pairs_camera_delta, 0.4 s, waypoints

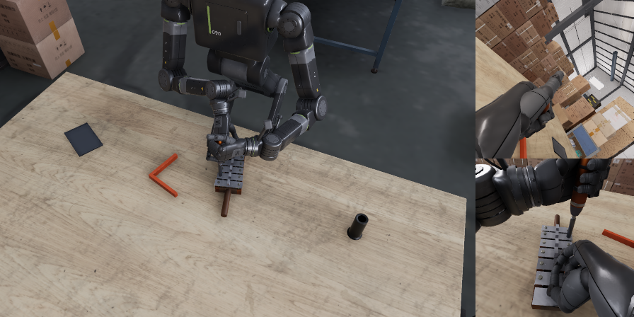R -8 -35 1370, 46 70 55, -37 71 -59, 0, tips 18 40 106, 20 49 107, 7 44 64, -10 42 57, -22 41 52. L -109 -74 1191, -87 -46 19, 45 -60 66, 0, tips 68 -94 79, 22 -33 69, 5 -29 60, -12 -28 58, -29 -50 72. Base. Camera 1083, 1 -64 -77

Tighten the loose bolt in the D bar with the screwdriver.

R: position x=-1 y=+3 z=+3 rotation rx=+0.2 ry=-0.1 rz=+0.2 thumb thumb_x=+0 thumb_y=+4 thumb_z=-2 index index_x=+0 index_y=-3 index_z=-1 middle middle_x=+0 middle_y=+0 middle_z=+0 ring ring_x=+0 ring_y=+0 ring_z=+0 little little_x=+0 little_y=+0 little_z=+0 | L: position x=+0 y=-4 z=-8 rotation rx=+0.9 ry=-0.3 rz=+0.2 thumb thumb_x=-4 thumb_y=-2 thumb_z=+0 index index_x=+1 index_y=-2 index_z=-5 middle middle_x=+0 middle_y=-4 middle_z=-2 ring ring_x=+0 ring_y=-3 ring_z=-4 little little_x=+0 little_y=+0 little_z=-1 | base forward=+0 left=+0 turn_left=+0.0
